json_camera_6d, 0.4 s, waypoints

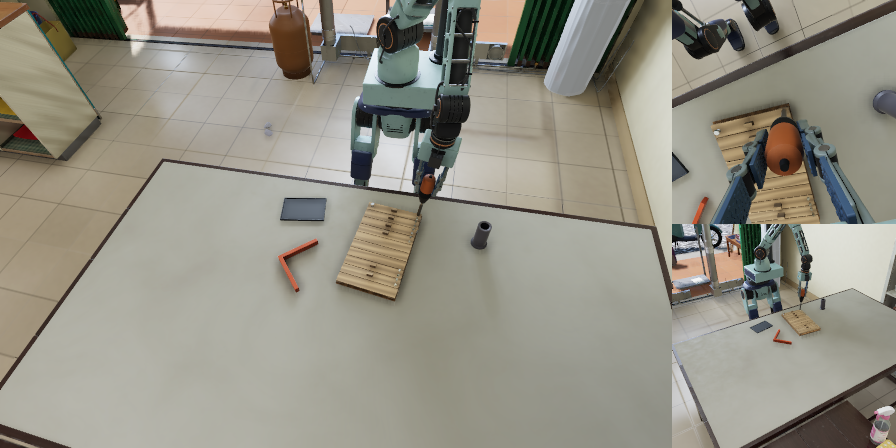R 266 -109 1145, -2 57 82, 93 31 -20, 37. Base. Camera 1025, -8 -60 -80
{"arm": {"position": [0.266, -0.109, 1.145], "rotation": [0.363, -0.759, 0.541, 0.932, 0.306, -0.196], "gripper": 0.037}, "base": [0.000, 0.000, 0.000]}

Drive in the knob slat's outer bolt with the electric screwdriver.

{"arm": {"position": [0.298, -0.097, 1.142], "rotation": [0.364, -0.760, 0.538, 0.904, 0.427, -0.008], "gripper": 0.027}, "base": [0.000, 0.000, 0.000]}
